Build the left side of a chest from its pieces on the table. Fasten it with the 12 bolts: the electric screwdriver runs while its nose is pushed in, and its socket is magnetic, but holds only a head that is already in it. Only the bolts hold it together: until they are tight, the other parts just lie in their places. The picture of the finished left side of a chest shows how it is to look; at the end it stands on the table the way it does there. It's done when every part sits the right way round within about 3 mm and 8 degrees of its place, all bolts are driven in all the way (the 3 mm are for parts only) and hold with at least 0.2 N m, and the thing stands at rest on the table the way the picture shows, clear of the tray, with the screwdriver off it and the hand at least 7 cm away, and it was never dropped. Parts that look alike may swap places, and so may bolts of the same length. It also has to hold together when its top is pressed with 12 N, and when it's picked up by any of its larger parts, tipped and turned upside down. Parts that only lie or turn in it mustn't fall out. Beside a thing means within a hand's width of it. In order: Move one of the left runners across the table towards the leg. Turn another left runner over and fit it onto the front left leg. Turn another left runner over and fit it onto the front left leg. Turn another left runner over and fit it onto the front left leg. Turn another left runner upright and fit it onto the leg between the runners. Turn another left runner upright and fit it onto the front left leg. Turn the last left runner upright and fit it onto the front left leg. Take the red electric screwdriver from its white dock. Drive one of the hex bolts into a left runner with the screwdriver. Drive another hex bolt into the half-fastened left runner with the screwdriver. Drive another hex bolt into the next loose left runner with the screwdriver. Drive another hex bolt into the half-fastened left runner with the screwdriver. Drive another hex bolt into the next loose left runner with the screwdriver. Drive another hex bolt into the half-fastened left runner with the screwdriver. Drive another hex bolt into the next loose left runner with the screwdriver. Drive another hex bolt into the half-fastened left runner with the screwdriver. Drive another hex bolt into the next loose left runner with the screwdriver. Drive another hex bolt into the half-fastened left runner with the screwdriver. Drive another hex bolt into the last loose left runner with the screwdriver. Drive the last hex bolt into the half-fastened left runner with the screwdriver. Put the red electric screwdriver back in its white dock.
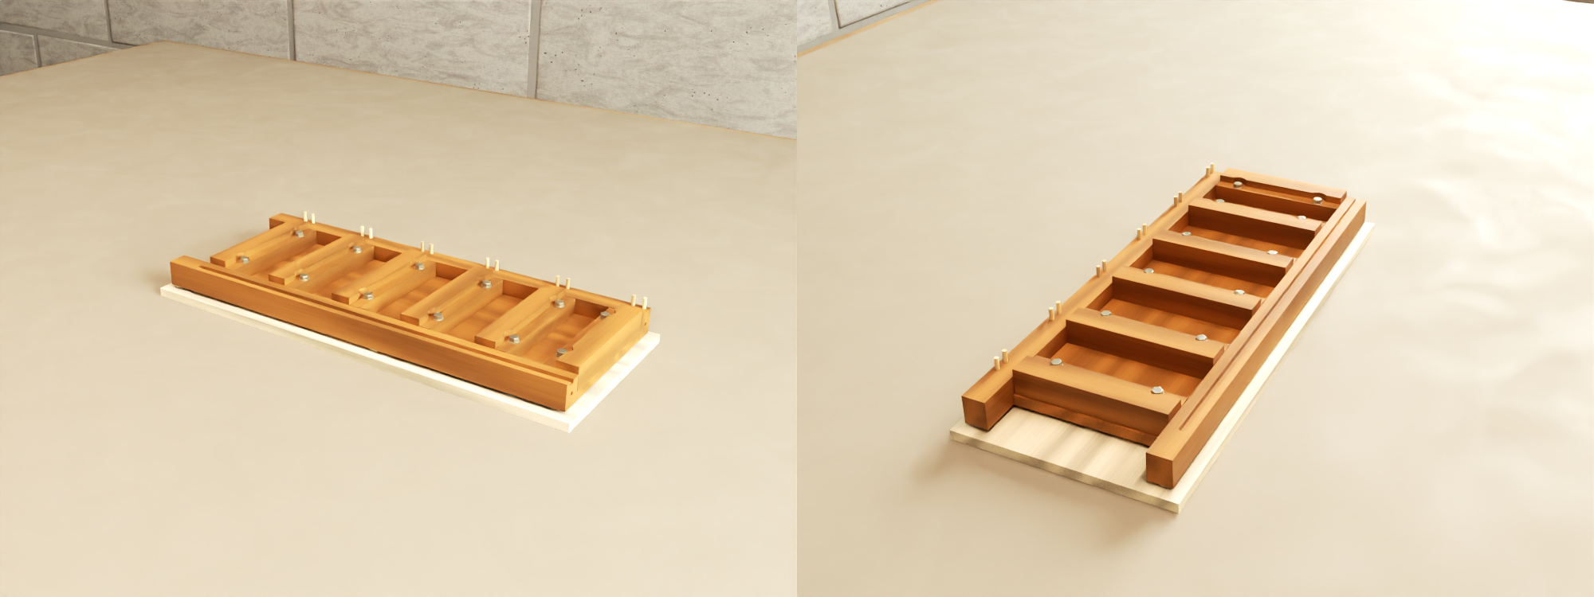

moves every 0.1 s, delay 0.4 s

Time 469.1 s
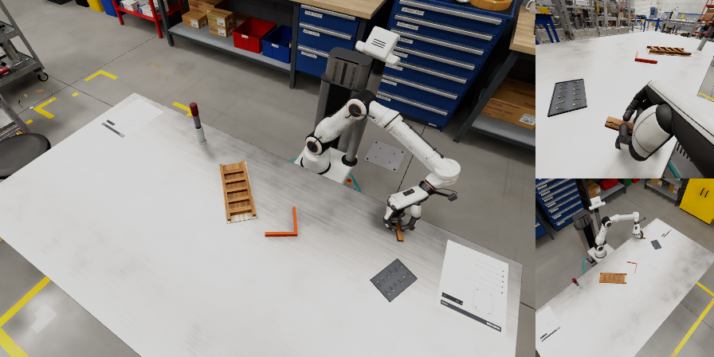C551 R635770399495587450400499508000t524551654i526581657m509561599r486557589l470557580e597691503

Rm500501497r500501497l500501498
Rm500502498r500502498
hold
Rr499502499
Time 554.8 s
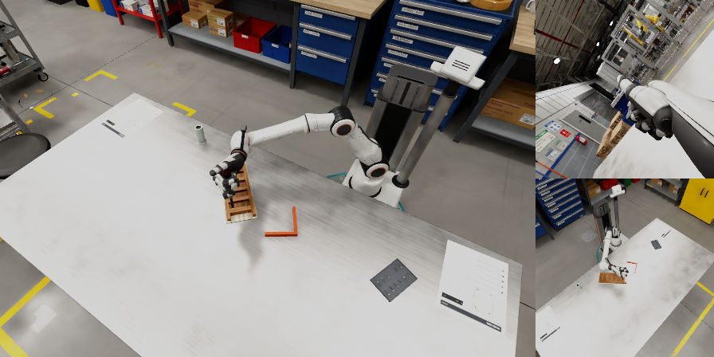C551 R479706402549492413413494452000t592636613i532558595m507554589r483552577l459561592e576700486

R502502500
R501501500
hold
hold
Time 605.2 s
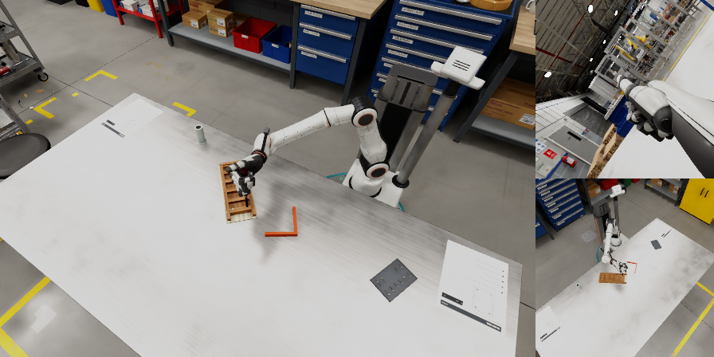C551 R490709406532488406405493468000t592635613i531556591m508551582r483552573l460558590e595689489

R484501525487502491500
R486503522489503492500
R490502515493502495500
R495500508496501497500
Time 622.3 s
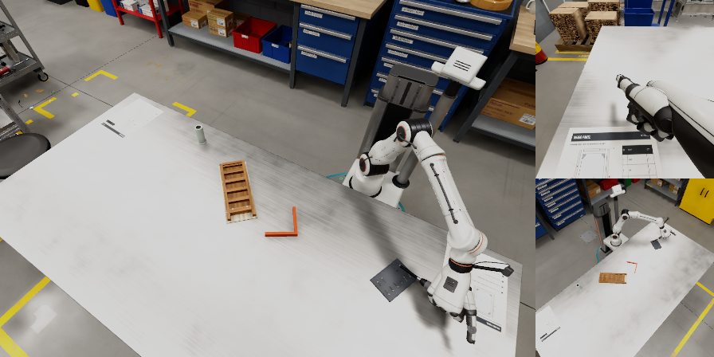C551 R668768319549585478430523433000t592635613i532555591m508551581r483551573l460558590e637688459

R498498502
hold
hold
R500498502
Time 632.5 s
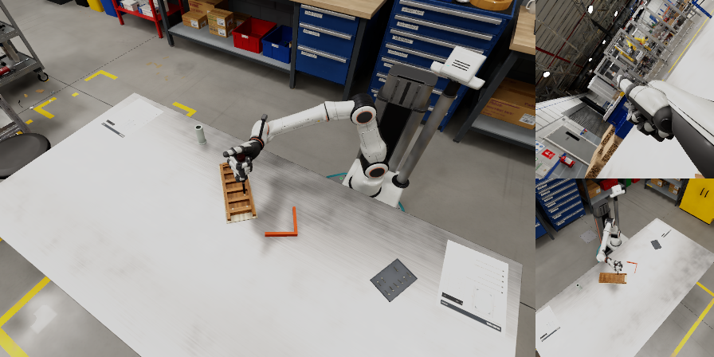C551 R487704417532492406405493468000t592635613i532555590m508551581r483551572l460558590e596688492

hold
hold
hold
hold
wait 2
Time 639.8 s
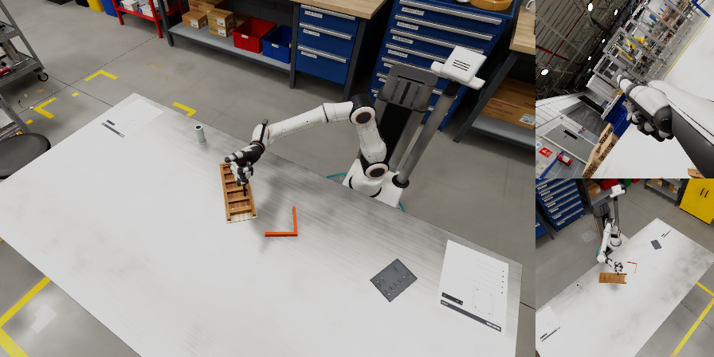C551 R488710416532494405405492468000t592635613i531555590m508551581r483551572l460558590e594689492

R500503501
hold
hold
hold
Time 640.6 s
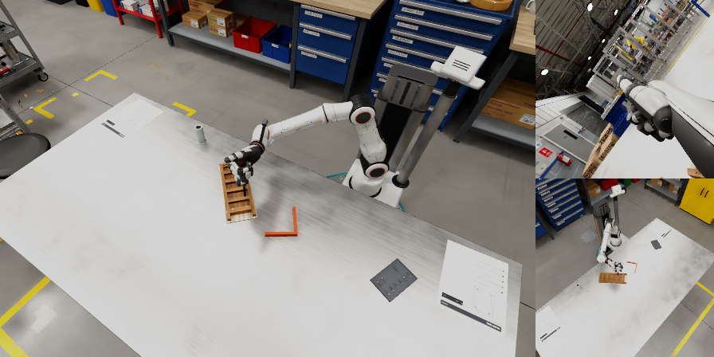C551 R488710416532494405405493468000t592635613i531555590m508551581r483551572l460558590e594689492

hold
hold
hold
R500503500
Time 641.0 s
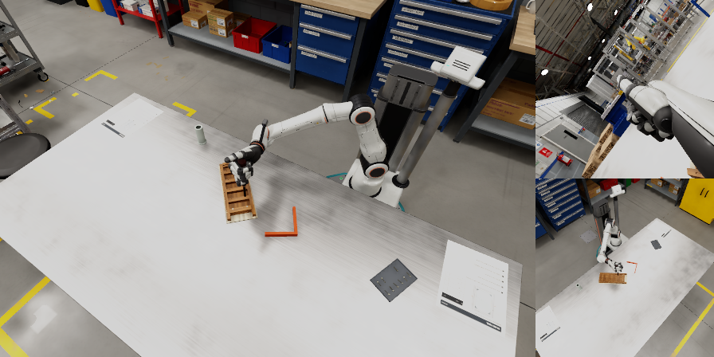C551 R488710416532494405405493468000t592635613i531555590m508551580r483551572l460558590e594689492

hold
hold
hold
R500503501
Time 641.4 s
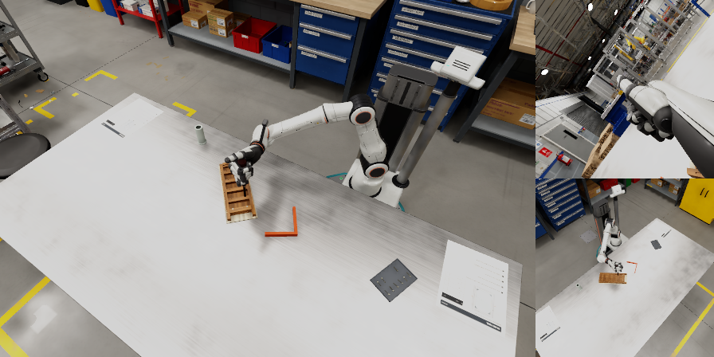C551 R488710416532494405405492468000t592635613i531555590m508551580r483551572l460558590e594689492

hold
hold
hold
hold
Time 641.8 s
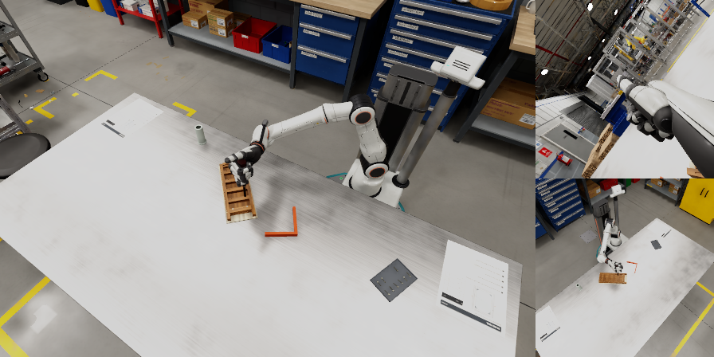C551 R488711416532494405405492468000t592635613i531555590m508551580r483551572l460558590e594689492

hold
R500503500
hold
hold
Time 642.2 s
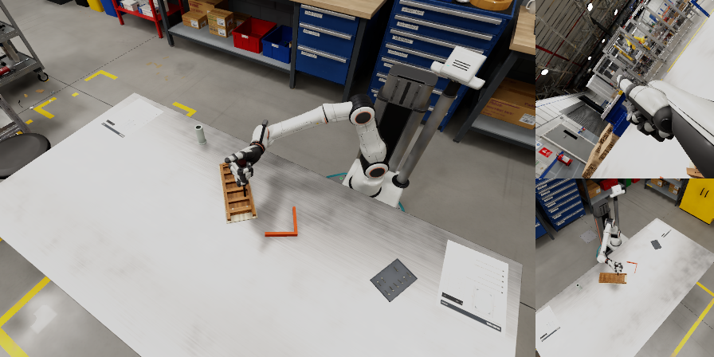C551 R488711416532494405405492468000t592635613i531555590m508551580r483551572l460558590e594689492

hold
hold
R501503500
hold
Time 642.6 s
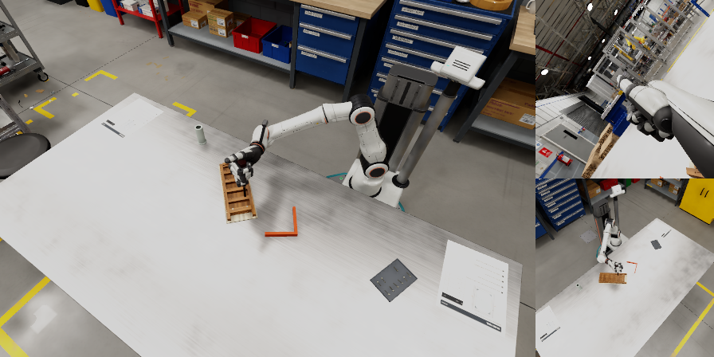C551 R488711416532494405405493468000t592635613i531555590m508551580r483551572l460558590e594689492

hold
hold
Rr500501498l500501498
Ri500503495
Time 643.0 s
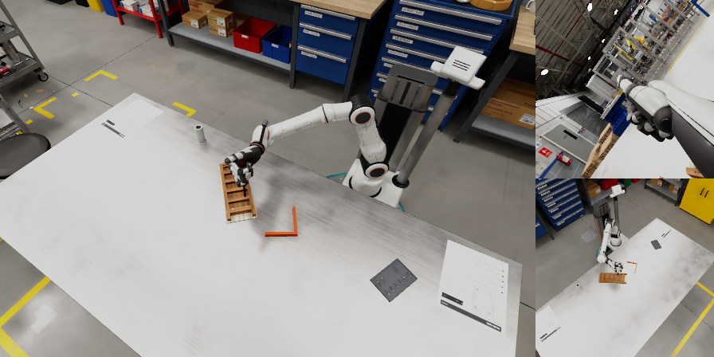C551 R488711416532494405405493468000t592635613i531555590m508551580r483551572l460558590e594689492

hold
hold
hold
hold
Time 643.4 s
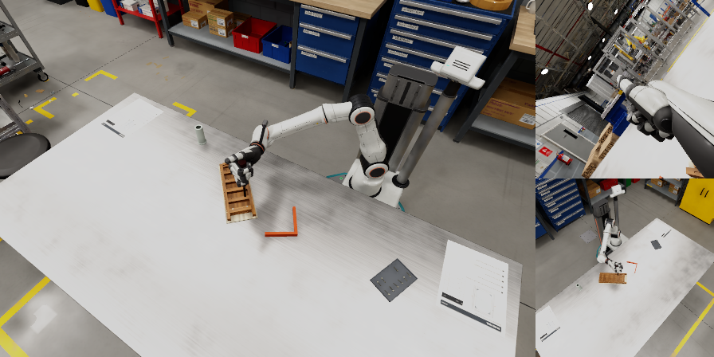C551 R488711416532494406406492468000t592635613i531554589m508550580r483551571l460557590e594689491

hold
hold
hold
hold
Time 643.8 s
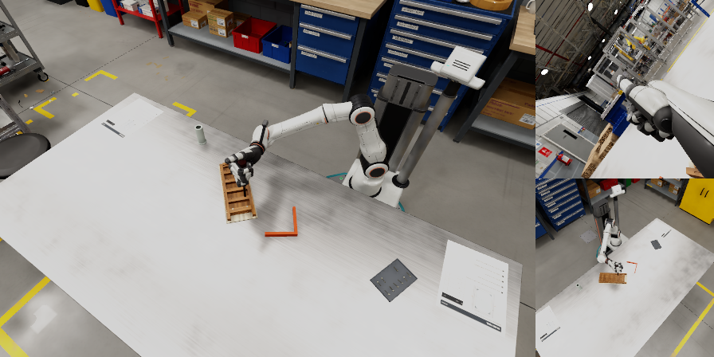C551 R488711416532494405405492468000t592635613i531554589m508550580r483551571l460557590e594689491

hold
hold
hold
hold
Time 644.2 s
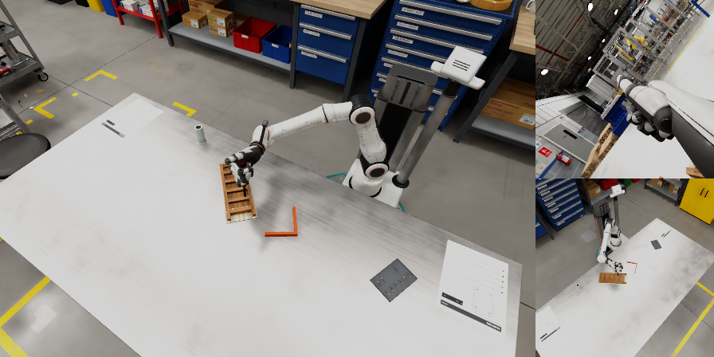C551 R488711416532494405405492468000t592635613i531554589m508550580r483551571l460557590e594689491

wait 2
R499501502498500499500
R497497507497500498500
R494494513494500497500
R489493521490500494500
R484493526487501492500
R483495528486501492500
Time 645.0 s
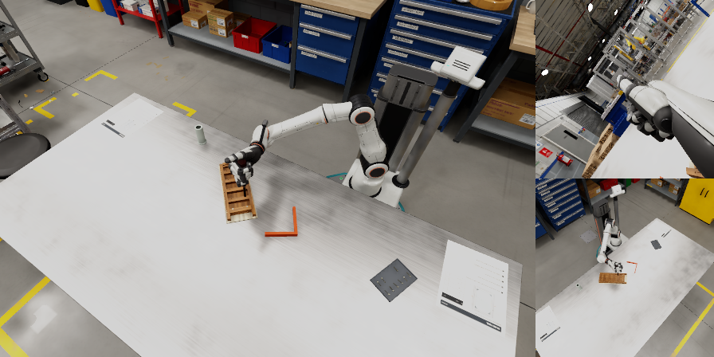C551 R488711417532493406405493468000t592635613i531554589m508550580r483551571l460557590e594689492

R484497528486502492500
R482499528486502491500
R483501526488502491500
R486502521490502493500
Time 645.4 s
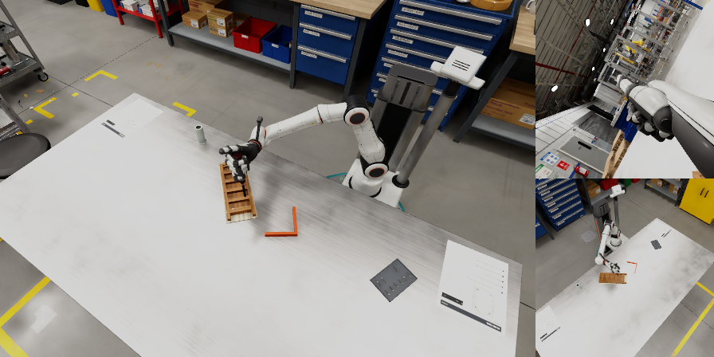C551 R481706427529472409405497470000t592635613i531554589m508550580r483551571l460557589e588692494

R490501515493502495500
R495500508497502498500
R499498504499501500500
R500495502
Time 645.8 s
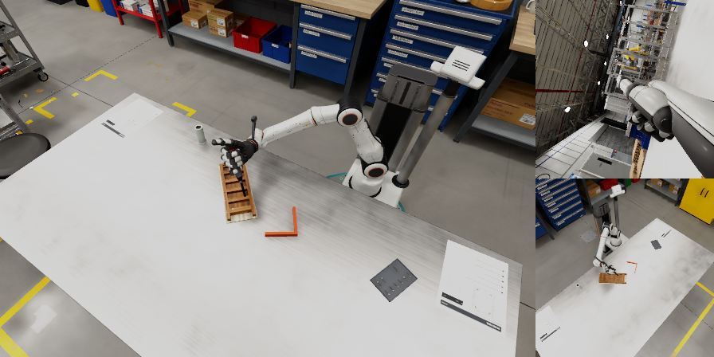C551 R474705438522453415404504473000t592635613i531554589m508550580r483551571l460557590e584694495

R499492503
R499489504
R499488505
R499487505
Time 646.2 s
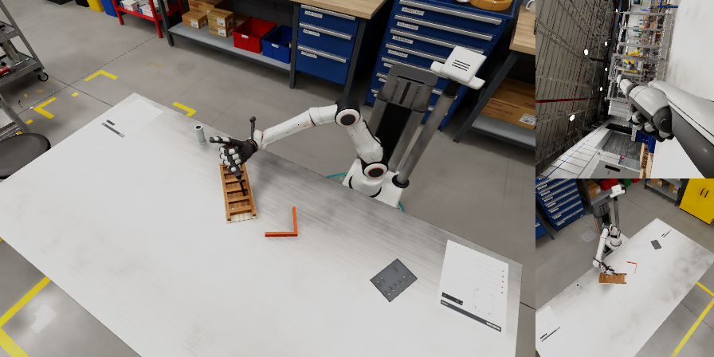C551 R471705442519447417404506474000t592635613i531554589m508550580r483551571l460557589e583695496

R499489504
hold
hold
hold
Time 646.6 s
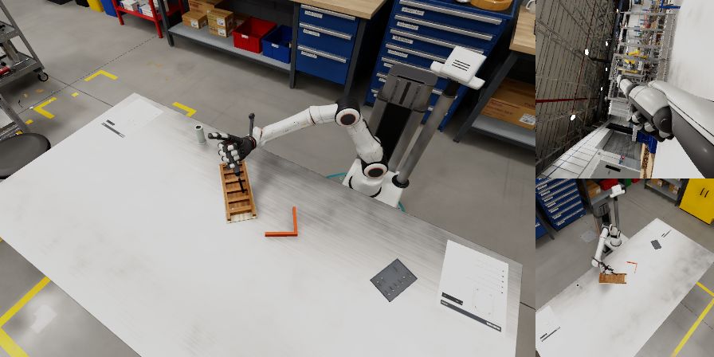C551 R470701444519448417404506474000t592635613i531554589m508550580r483551571l460557589e583695496

R502498500500500500500
hold
R501498500
hold
hold
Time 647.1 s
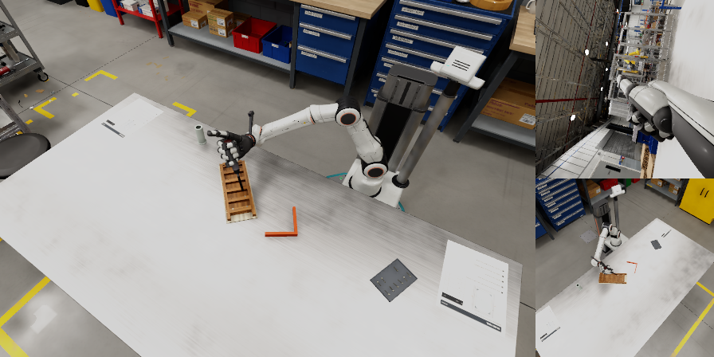C551 R470700444519448417403506474000t592635613i531554589m508550580r483551571l460557589e583695497

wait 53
R502497499
R505491497501500500500
R509485493502500501500
R516486486504499502500
R523491478506498502500
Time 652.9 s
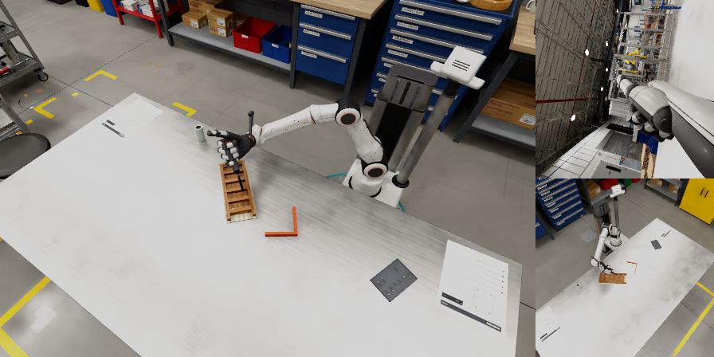C551 R470699445519447417403506474000t592635613i531554589m508550580r483551571l460557589e583695497

R531494472508497503500
R536496467509497504500
R537497466509497505500
R538498465510496505500
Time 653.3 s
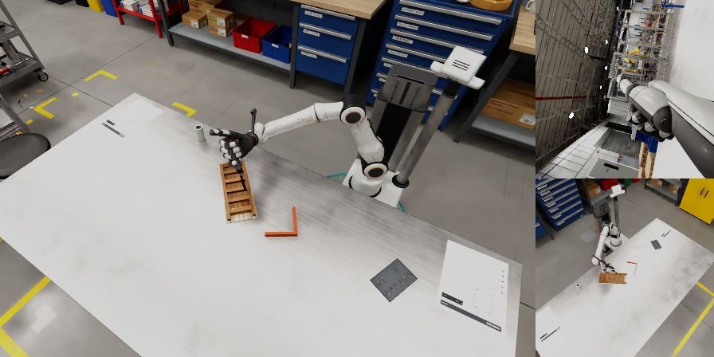C551 R475695440520450416404506474000t592635613i531554589m508550580r483551571l460557589e587692496

R540500466510496505500
R541500467510496504500
R540500468510496504500
R540500467510496505500
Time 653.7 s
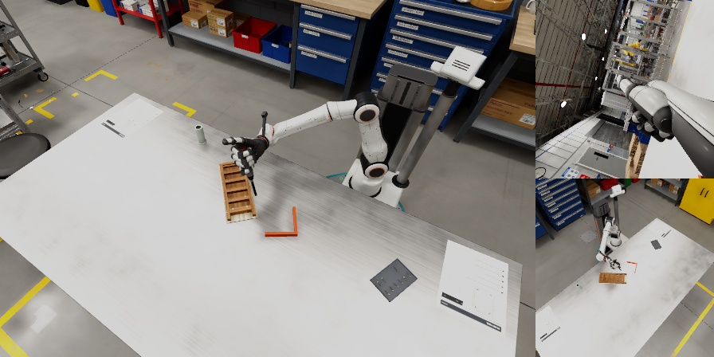C551 R490695425526462411405504470000t592635613i531554589m508550580r483551571l460557589e599687493

R538501468510497505500
R538502469510497505500
R539503469510497505500
R538504470510497504500
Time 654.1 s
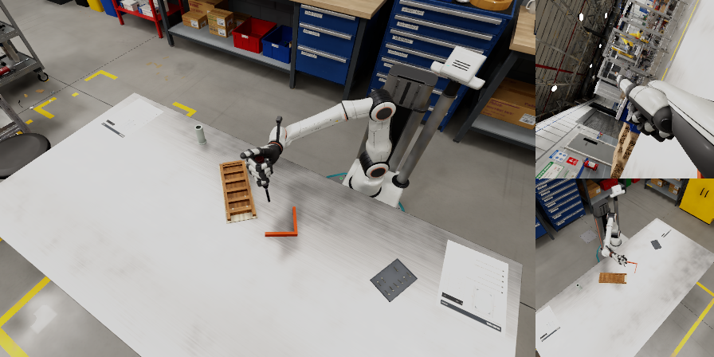C551 R507697410532476409406503466000t592635613i531554589m508550580r483551571l460557589e612683491

R539505470510496504500
R540507469510496505500
R540507469510497505500
R540506470510497504500
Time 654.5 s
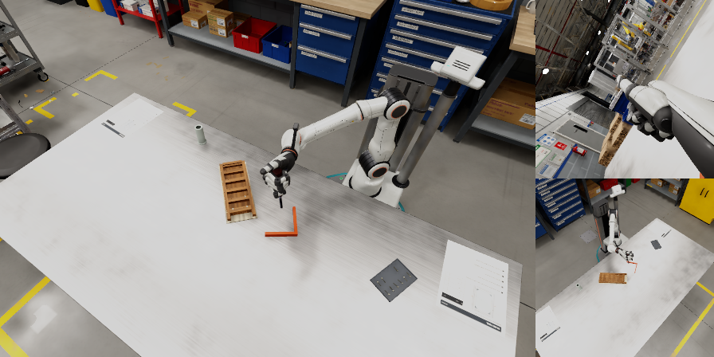C551 R526700394538491408408503462000t592635613i531554589m508550580r483551571l460557589e627681492

R540506470510497504500
R540507470511497505500
R540508471511497505500
R540509471510497505500
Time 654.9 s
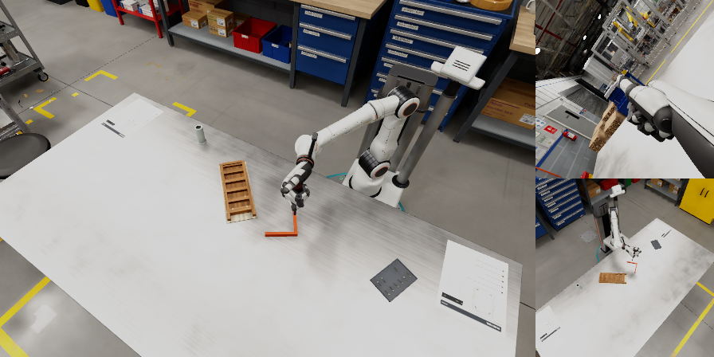C551 R542703381542504410409503458000t592635613i531554589m508550580r483551571l460557589e634681494

R540509471510497505500
R539509471510497505500
R540510472510497505500
R541513473510497505500
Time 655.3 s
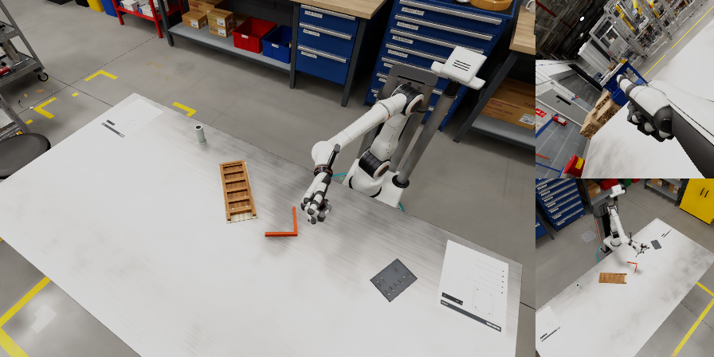C551 R560708368546519413412504454000t592635613i531554589m508550580r483551571l460557589e639682499

R540513474510497505500
R539513474510497505500
R539512473510497505500
R540513472510497505500
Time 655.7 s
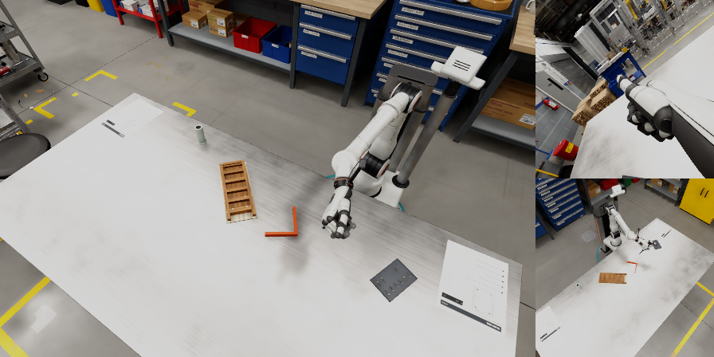C551 R580715353549535420414505449000t592635613i531554589m508550580r483551571l460557589e639682503

R539515474510497505500
R540516475510497505500
R541515477510497505500
R542515477510497505500
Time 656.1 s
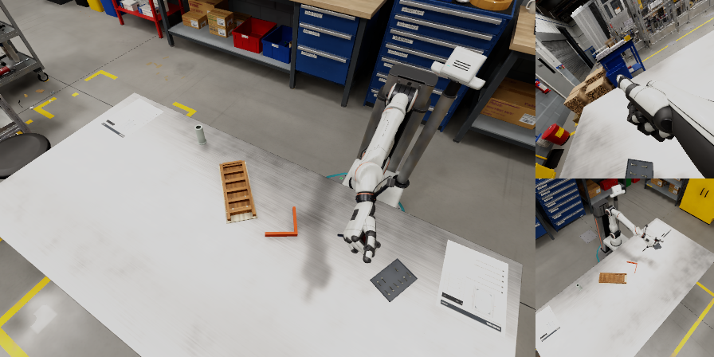C551 R595721343550547427416507447000t592635613i531554589m508550580r483551571l460557589e635682502

R540516478510497505500
R540517477510496505500
R541517478510496505500
R541518479510497505500
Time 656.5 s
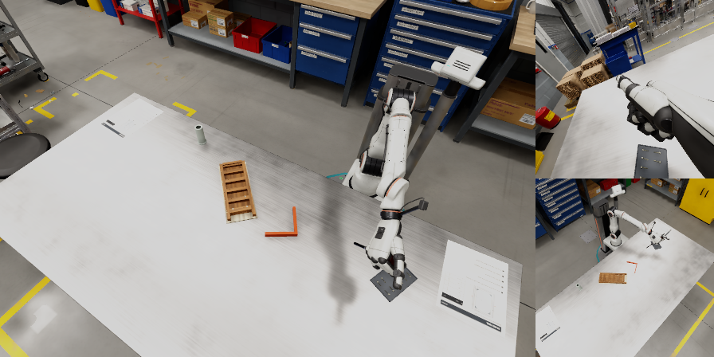C551 R614730332550560437418510444000t592635613i531554589m508550580r483551571l460557589e631681494

R541520480510497505500
R541521481510496505500
R539522483510496504500
R537523485509496504500
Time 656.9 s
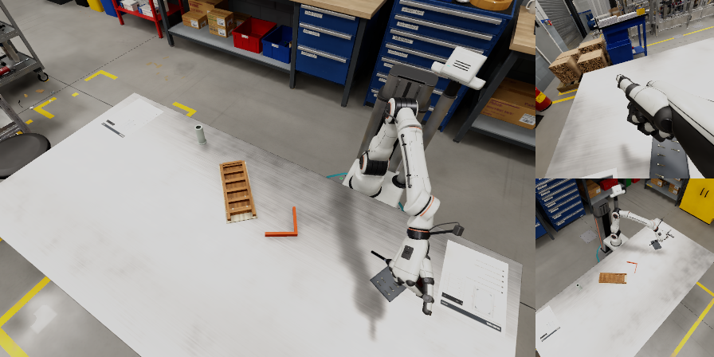C551 R632739322549571450420513441000t592635613i531554589m508550580r483551571l460557589e629682481

R530522489507497504500
R522519492506498503500
R516517494504499502500
R512517496503499501500
